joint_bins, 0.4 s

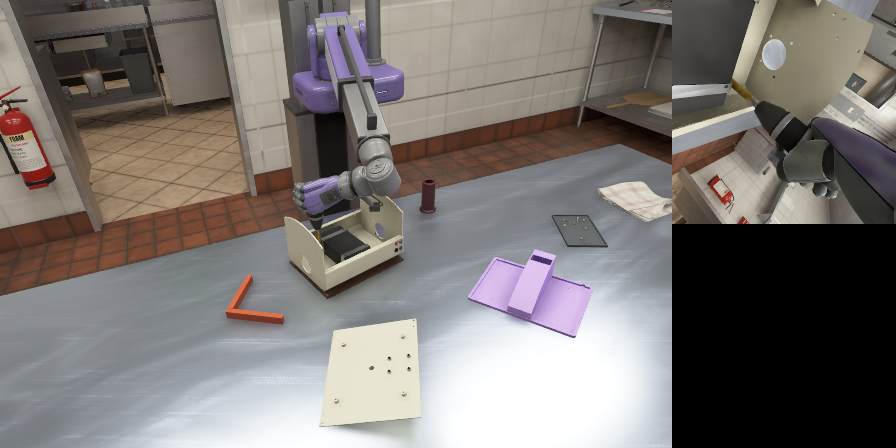R joints 12 75 213 -67 -105 15, 559 -302 169, -93 -33 -18, 37 -89 -26, 0, tips 37 65 102, 19 31 75, 6 29 74, -9 26 68, -19 28 64. Torso joints 692. Base. Camera 1535 -523 711, -81 26 -53, 34 94 -6

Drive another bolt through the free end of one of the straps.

129 128 124 128 129 128 0 128 128 128 128 128 128 128 128 128 128 128 128 128 128 128 128 128 128 128
